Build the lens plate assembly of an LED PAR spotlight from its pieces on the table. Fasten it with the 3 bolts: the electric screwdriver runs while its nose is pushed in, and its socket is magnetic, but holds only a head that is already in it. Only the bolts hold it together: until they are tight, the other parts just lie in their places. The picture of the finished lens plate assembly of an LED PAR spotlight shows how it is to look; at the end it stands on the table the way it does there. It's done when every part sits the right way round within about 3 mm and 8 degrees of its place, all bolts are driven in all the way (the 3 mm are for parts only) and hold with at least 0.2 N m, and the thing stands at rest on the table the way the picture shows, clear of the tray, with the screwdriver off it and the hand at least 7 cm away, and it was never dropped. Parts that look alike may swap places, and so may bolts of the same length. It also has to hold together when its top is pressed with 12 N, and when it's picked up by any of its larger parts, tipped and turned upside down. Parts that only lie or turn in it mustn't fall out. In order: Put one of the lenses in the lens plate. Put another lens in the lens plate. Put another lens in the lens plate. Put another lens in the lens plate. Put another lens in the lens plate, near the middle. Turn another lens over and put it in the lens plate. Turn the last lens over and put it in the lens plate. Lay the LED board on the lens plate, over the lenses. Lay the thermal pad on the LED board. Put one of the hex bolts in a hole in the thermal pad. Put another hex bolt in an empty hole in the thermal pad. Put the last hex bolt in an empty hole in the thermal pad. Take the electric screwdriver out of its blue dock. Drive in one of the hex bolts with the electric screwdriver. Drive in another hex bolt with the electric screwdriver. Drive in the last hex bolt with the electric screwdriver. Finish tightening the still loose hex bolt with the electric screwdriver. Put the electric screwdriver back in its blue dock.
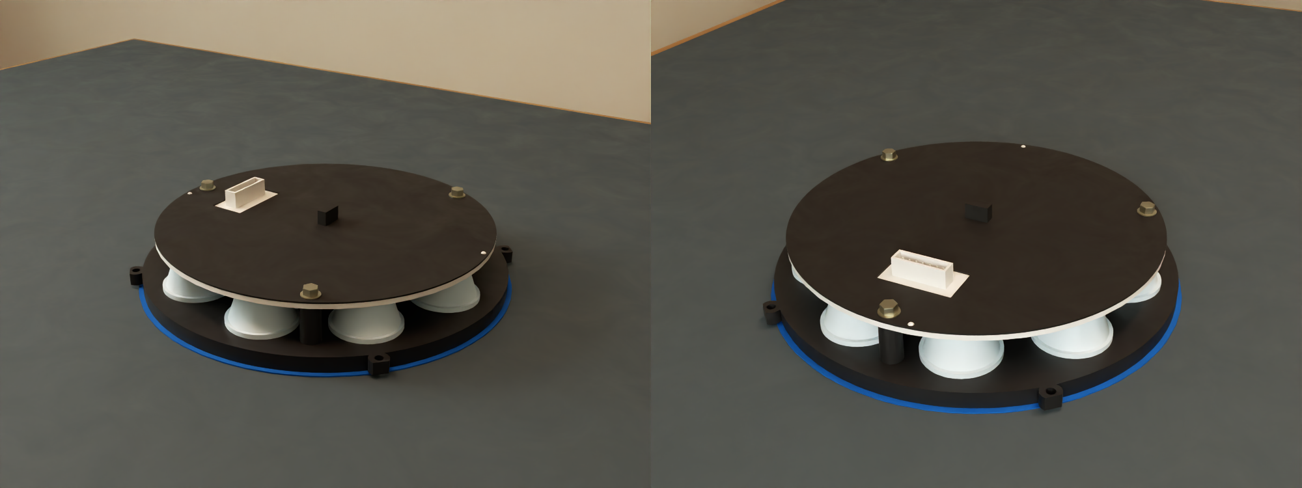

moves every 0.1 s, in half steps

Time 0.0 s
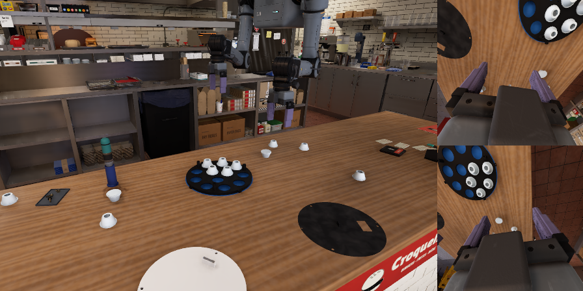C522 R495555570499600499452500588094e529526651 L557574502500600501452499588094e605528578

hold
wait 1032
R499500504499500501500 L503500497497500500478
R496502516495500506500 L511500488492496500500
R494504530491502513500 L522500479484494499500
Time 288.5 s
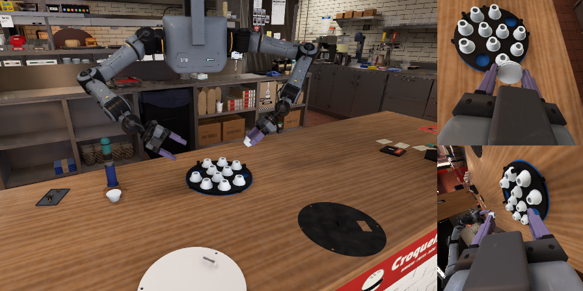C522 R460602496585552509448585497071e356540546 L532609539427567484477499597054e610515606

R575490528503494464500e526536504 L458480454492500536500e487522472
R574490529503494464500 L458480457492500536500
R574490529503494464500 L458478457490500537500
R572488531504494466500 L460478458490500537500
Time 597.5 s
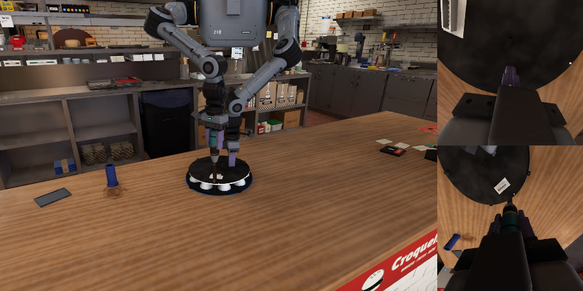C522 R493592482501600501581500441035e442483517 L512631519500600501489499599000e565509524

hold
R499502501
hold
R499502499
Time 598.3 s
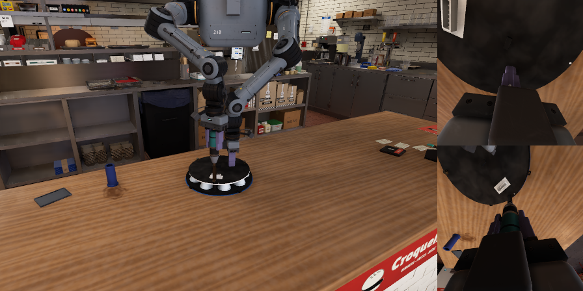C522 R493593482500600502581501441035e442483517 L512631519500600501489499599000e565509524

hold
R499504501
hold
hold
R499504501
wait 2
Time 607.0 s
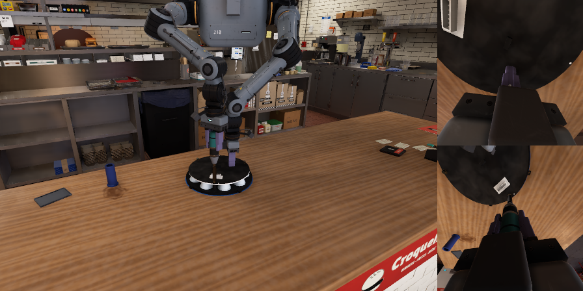C522 R493592482500600501581500441035e442484517 L512631519500600501489499599000e565509524

R493458502
R468462520500504500500e455468502
R438470541500512500500
R422482562500516500500
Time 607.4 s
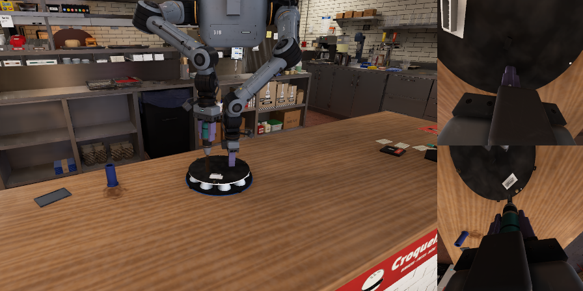C522 R484585488501600500577500437035e432478518 L512631519500600501489499599000e565509524

R424492571501518499500
R434496581503520500500
R446498589501520501500e431496532
R466500596501520501500
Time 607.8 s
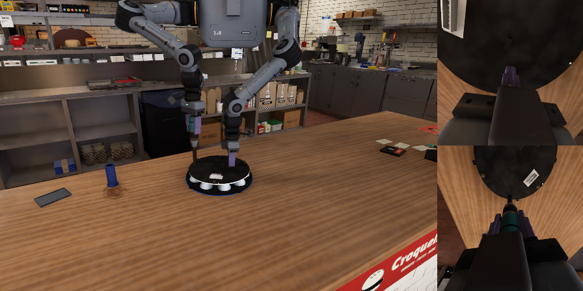C522 R471585506501600500567500426035e413477525 L512631519500600501489499599000e565509523

R482500600501520501500
R499500602500518500500
R512504600501518499500e492516509
R521510587503514500500
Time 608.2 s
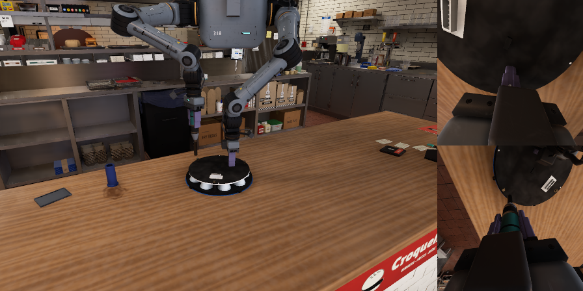C522 R471585528501600501556500417035e406480529 L512631519500600501489499599000e565510523

R527516565500510500500
R525522541
R517522520
R507512507
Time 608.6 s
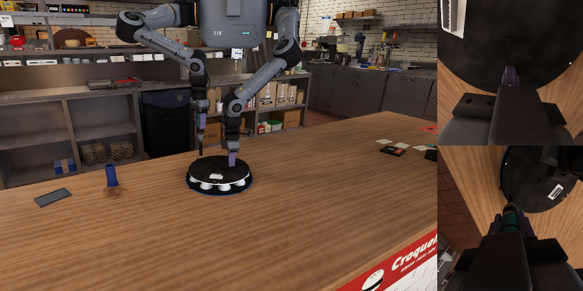C522 R476590536501600500553500415035e411485527 L512631519500600501489499599000e565510523

hold
hold
hold
hold
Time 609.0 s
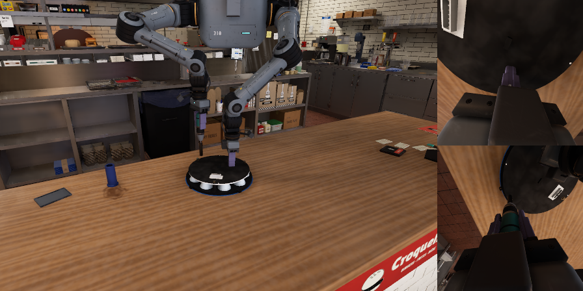C522 R476590536501600500554500416035e411486527 L512631519500600501489499599000e565510523

hold
hold
hold
hold
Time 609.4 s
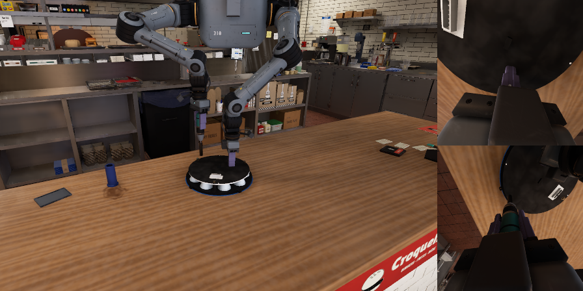C522 R476590536501600500554500416035e411486527 L512631519500600501489499599000e565510523

hold
hold
hold
hold
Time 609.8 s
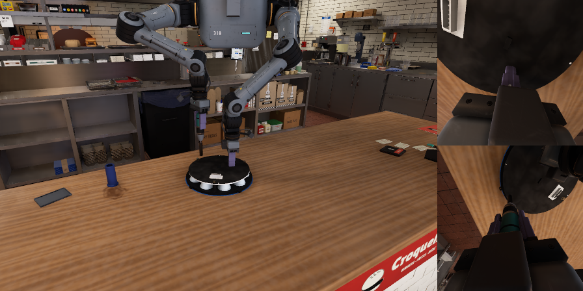C522 R476590536501600500554500416035e411486527 L512631519500600501489499599000e565510523

hold
hold
hold
hold
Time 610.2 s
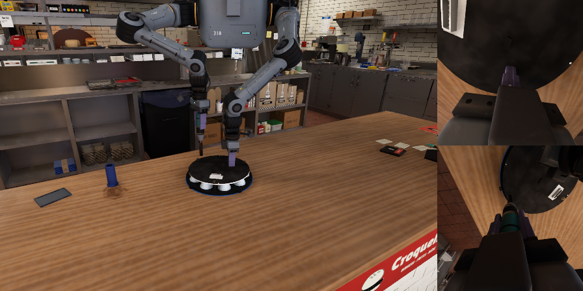C522 R476590536501600500554500416035e411486527 L512631519500600501489499599000e565510523

hold
hold
hold
hold
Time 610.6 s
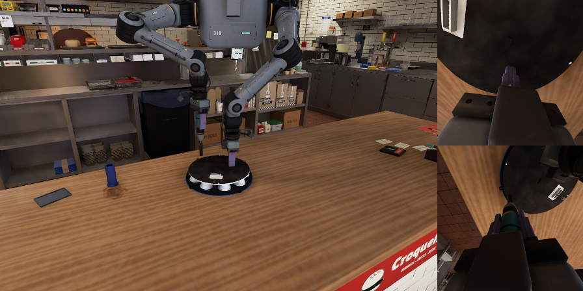C522 R476590536501600500554500416035e411486527 L512631519500600501489499599000e565510523

hold
hold
hold
hold
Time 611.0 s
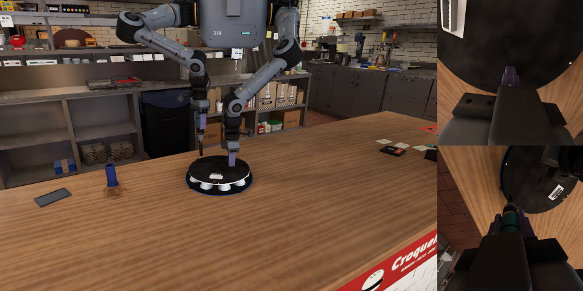C522 R476590536501600500554500416035e411486527 L512631519500600501489499599000e565510523

hold
hold
hold
hold
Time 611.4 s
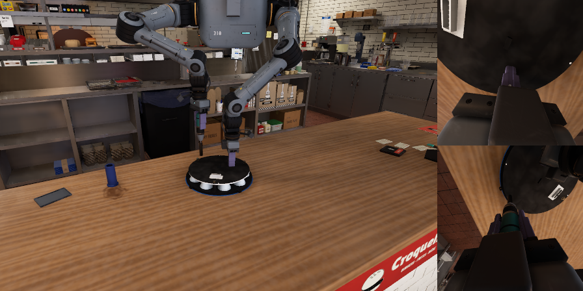C522 R476590536501600500554500416035e411486527 L512631519500600501489499599000e565510523

hold
hold
hold
hold
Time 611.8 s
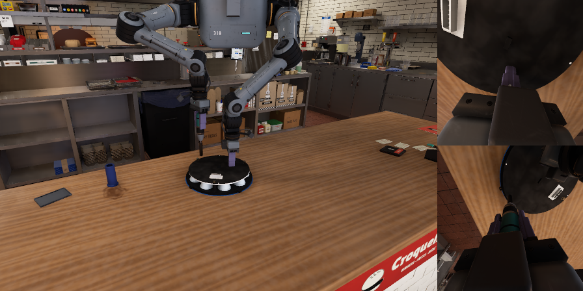C522 R476590536501600500554500416035e411486527 L512631519500600501489499599000e565510523

hold
hold
hold
hold
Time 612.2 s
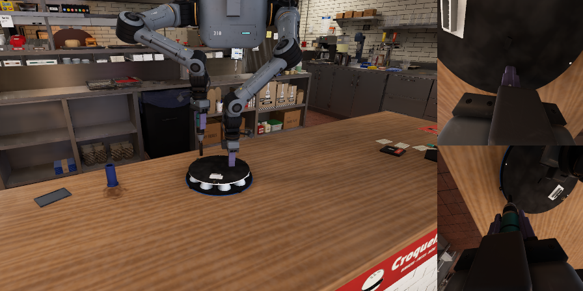C522 R476590536501600500554500416035e411486527 L512631519500600501489499599000e565510523

hold
hold
L499504501
L500496500
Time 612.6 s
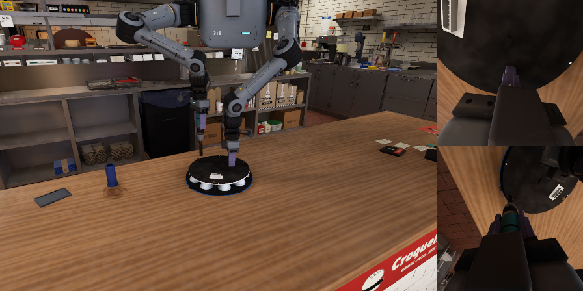C522 R476590536501600500554500416035e411486527 L512631519500600501489499599000e565510523

L501482501
L506466503
L520450508
L535440513
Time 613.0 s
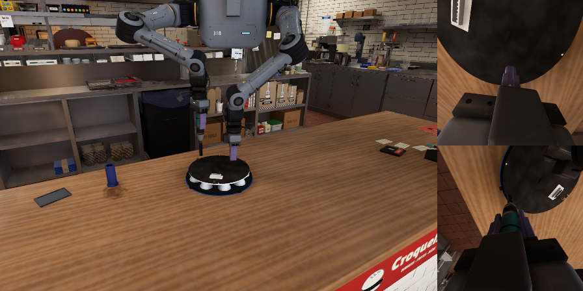C522 R476590536501600500554500416035e411486527 L515622520499600501489499599000e570505520

L549448518
L552468520e553470489
L543484518
L529490513
